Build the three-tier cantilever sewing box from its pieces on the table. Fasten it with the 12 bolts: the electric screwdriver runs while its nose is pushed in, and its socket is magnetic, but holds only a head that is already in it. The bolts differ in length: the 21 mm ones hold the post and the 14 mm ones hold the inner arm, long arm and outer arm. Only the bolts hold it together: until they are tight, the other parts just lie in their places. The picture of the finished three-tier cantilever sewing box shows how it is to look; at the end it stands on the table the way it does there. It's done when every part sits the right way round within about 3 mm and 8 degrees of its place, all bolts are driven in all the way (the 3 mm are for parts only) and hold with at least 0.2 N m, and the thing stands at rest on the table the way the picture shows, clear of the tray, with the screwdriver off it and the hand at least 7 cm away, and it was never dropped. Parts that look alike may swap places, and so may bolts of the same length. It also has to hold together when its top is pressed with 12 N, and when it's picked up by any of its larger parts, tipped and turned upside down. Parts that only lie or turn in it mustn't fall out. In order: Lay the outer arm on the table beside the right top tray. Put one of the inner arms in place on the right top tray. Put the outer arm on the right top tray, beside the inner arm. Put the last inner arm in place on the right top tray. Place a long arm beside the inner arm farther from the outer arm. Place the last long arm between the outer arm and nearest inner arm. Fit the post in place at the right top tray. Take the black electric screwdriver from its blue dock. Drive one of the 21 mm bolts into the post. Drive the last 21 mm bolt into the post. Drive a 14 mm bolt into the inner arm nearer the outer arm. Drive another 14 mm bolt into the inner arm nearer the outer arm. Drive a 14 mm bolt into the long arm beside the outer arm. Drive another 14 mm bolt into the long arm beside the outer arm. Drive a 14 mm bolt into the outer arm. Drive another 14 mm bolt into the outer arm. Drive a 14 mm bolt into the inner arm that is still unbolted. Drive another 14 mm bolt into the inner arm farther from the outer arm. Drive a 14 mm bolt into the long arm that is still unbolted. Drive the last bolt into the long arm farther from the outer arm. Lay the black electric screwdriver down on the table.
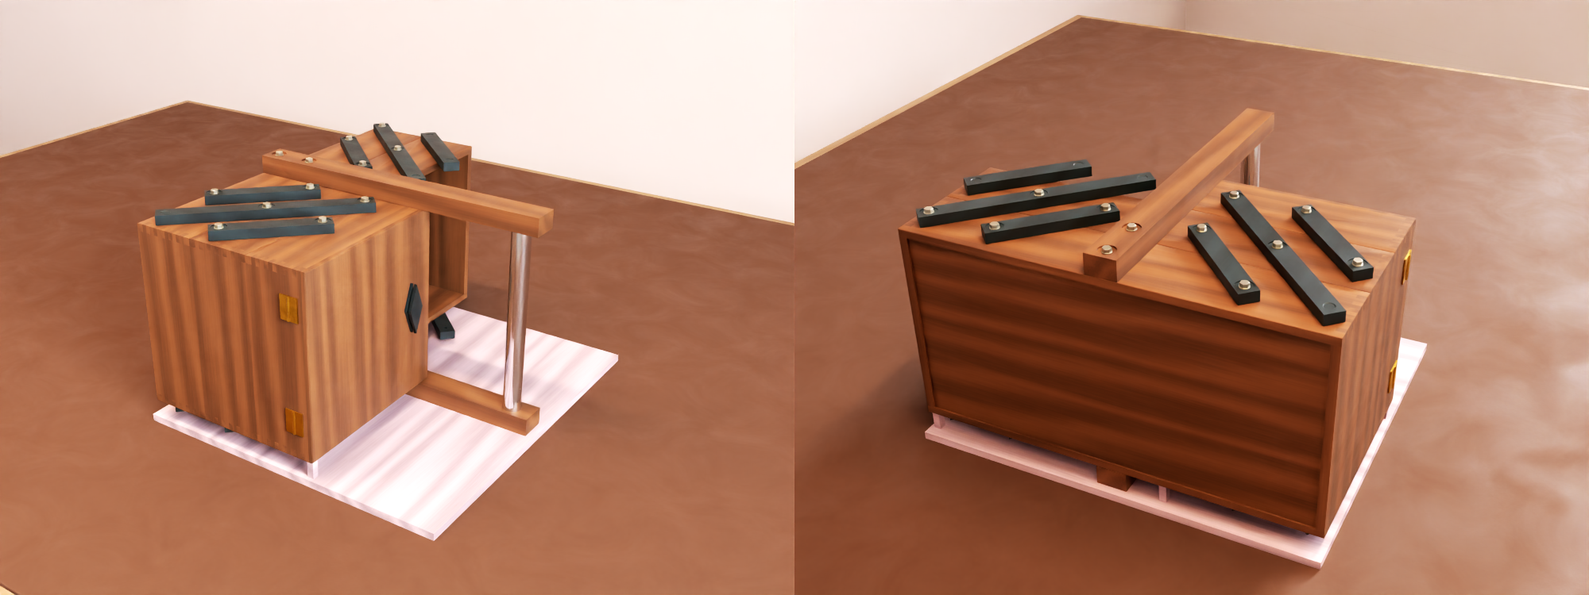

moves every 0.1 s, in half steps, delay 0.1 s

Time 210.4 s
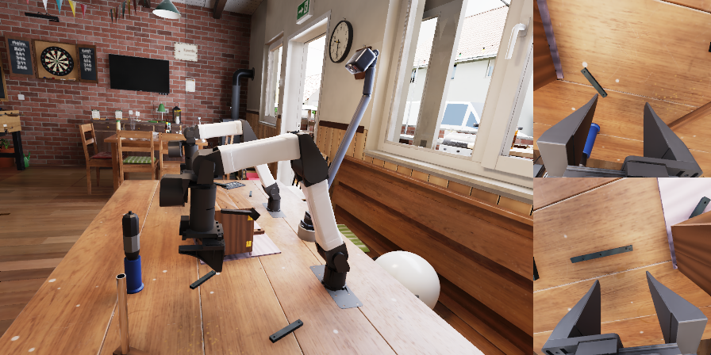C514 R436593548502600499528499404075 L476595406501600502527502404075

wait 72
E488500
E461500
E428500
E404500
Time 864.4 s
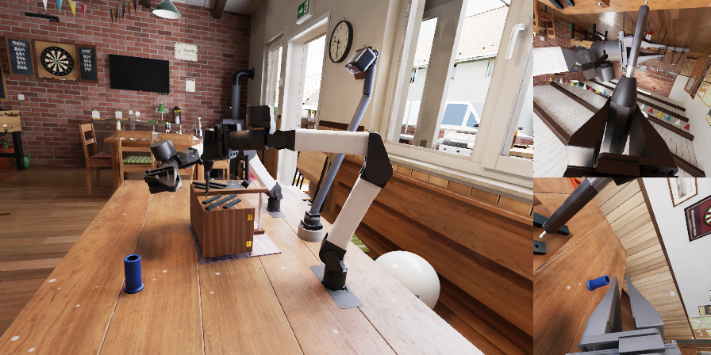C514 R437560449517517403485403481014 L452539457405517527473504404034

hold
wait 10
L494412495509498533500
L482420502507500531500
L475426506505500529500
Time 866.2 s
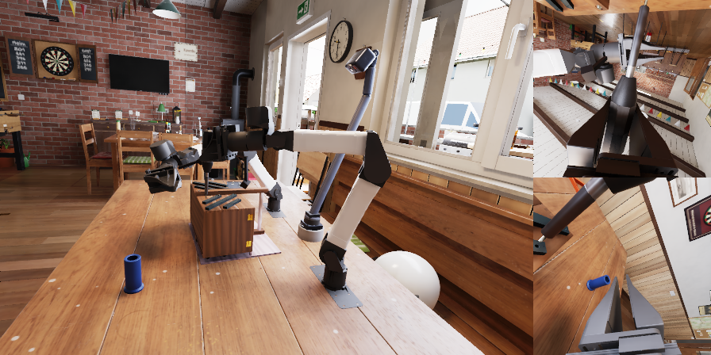C514 R437560449517517403485403481014 L451542458406519527473503404034

L482438502504500524500
L482446502504500520500
L482452502502500520500
L482452502504500519500
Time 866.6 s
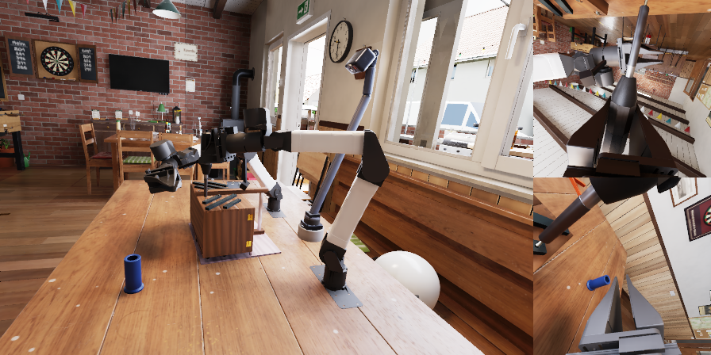C514 R437560449517517403485403481014 L450543458406520527473503404034

L486448503508500519500
L486444503
hold
hold
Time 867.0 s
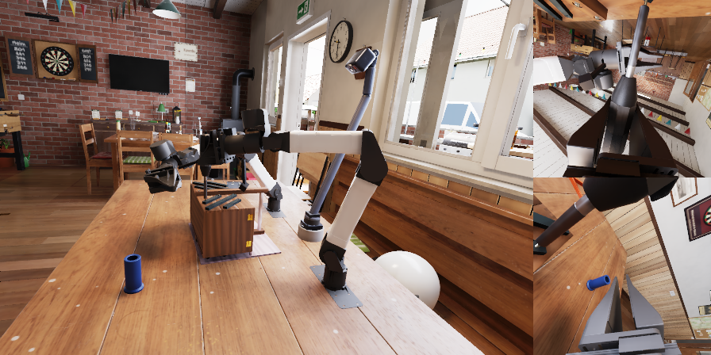C514 R437560449517517403485403481014 L450544458406521527473503404034

L486440501506500523500
L486440501504500522500
hold
hold
L486440503508500523500
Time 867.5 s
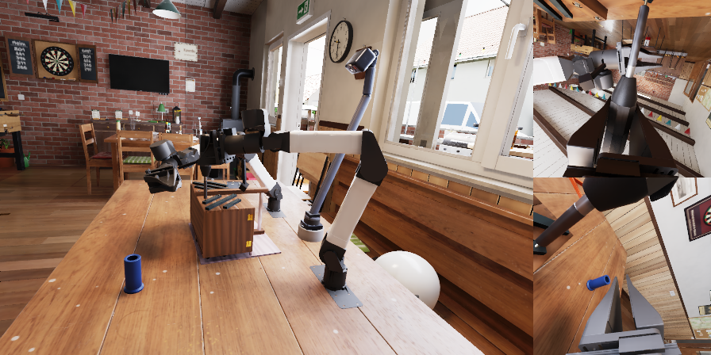C514 R437560449517517403485403481014 L450544458406521527473503404034

L485440505510500521500
hold
L484440502508500523500
L484440502506500523500
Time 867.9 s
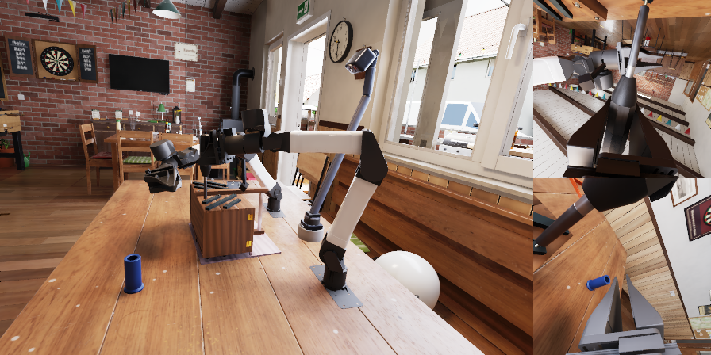C514 R437560449517517403485403481014 L450544458406522527473503404034

L484440500504500524500
hold
L482440502506500525500
L482438502508500523500
L481438504510500523500
hold
